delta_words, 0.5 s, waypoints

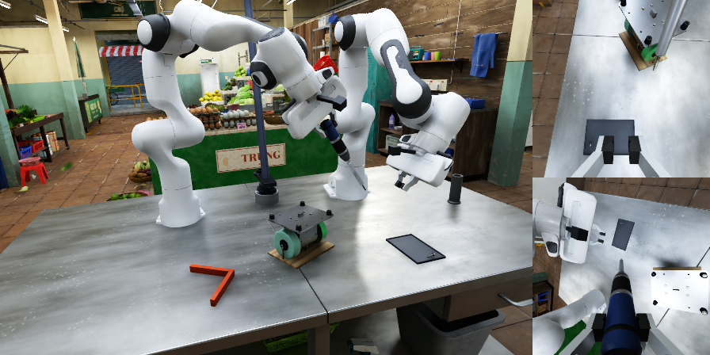R 161 161 908, 51 85 11, -71 49 -51, 31. L 378 338 918, -56 81 -14, -28 -3 96, 15. Camera 541, -1 31 95, 100 5 0

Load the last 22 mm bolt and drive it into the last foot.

R left 41 up 6 away 63 tipnear 5 tipleft 20 close 31 L right 47 down 71 near 38 tipaway 8 ccw 6 tipright 20
